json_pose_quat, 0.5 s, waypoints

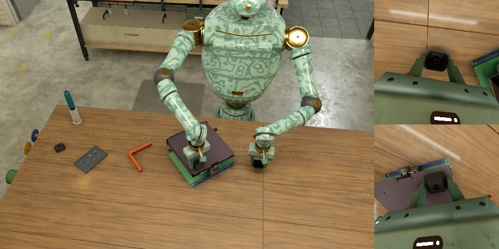R 571 -153 119, 1 0 -100, 64 -77 0, 50. L 486 130 49, 1 -1 -100, -11 -99 1, 51. Base. Camera 1497 -13 1385, -67 -13 -73, -16 99 -3
{"right": {"position": [0.571, -0.153, 0.119], "rotation": [0.001, -0.941, -0.339, -0.003], "gripper": 0.050}, "left": {"position": [0.486, 0.130, 0.049], "rotation": [0.004, 0.999, -0.054, 0.003], "gripper": 0.051}, "base": [0.000, 0.000, 0.000]}

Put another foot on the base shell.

{"right": {"position": [0.570, -0.154, 0.110], "rotation": [0.003, -0.939, -0.343, -0.004], "gripper": 0.062}, "left": {"rotation": [0.004, 0.999, -0.054, 0.004], "gripper": 0.041}}
